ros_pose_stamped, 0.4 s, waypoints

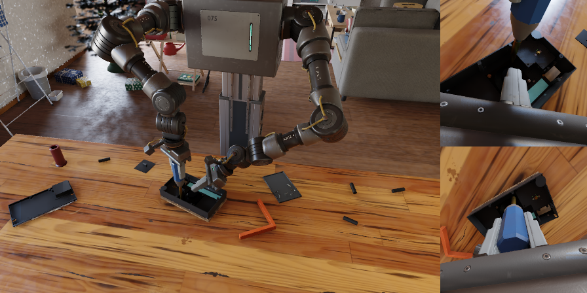R 509 -82 159, 0 0 -100, -53 -85 0, 34. L 482 -35 66, 33 -72 -62, -91 -42 1, 0. Base. Camera 1221 291 892, -75 -23 -62, -28 96 -2
right_pose: {position: {x: 0.5087, y: -0.0816, z: 0.1594}, orientation: {x: 0.961, y: -0.275, z: -0.001, w: 0.000}}
right_gripper: {position: 0.0343}
left_pose: {position: {x: 0.4817, y: -0.0351, z: 0.0655}, orientation: {x: 0.758, y: -0.484, z: 0.368, w: 0.238}}
left_gripper: {position: 0.0000}
base: {forward: 0.0000, left: 0.0000, turn_left: 0.000}

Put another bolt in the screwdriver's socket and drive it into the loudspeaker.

right_pose: {position: {x: 0.5088, y: -0.0815, z: 0.1553}, orientation: {x: 0.961, y: -0.276, z: 0.002, w: 0.001}}
right_gripper: {position: 0.0000}
left_pose: {position: {x: 0.4835, y: -0.0359, z: 0.0542}, orientation: {x: 0.758, y: -0.483, z: 0.368, w: 0.237}}
left_gripper: {position: 0.0023}
